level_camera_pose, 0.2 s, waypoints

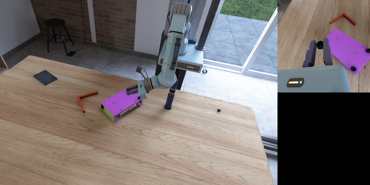R -6 605 656, -92 38 -4, -4 1 100, 18. Base. Camera 825, 5 69 73, 100 -7 0
R498651414408538496496501600018 B500500500

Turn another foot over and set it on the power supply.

R491661412405529493493500600013
